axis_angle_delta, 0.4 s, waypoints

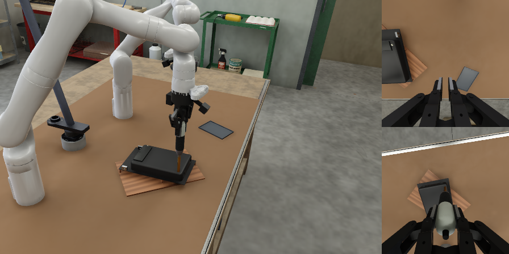R 514 -65 253, 0 -1 -100, -14 -99 1, 30. L 401 259 250, 0 0 -100, 0 100 0, 11. Camera 830 -972 829, -25 82 -51, 94 33 6

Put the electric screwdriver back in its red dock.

right position: 0.0 0.0 0.1; rotation: 0.52 -0.67 -0.52 0.3; gripper: 2.1
